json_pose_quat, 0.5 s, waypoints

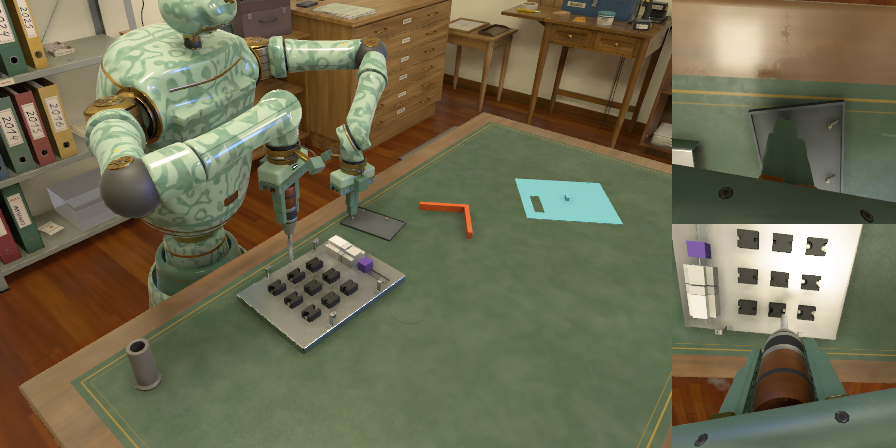R 442 -168 204, 1 0 -100, 0 -100 0, 38. L 444 135 33, -1 0 -100, 43 90 -1, 0. Base. Camera 930 -903 775, -38 73 -57, 89 45 -1
{"right": {"position": [0.442, -0.168, 0.204], "rotation": [0.000, -1.000, -0.001, -0.005], "gripper": 0.038}, "left": {"position": [0.444, 0.135, 0.033], "rotation": [0.004, -0.221, -0.975, 0.003], "gripper": 0.000}, "base": [0.000, 0.000, 0.000]}

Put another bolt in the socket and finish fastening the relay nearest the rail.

{"right": {"position": [0.442, -0.168, 0.205], "gripper": 0.028}, "left": {"position": [0.443, 0.135, 0.022], "rotation": [0.005, -0.220, -0.975, 0.003]}}
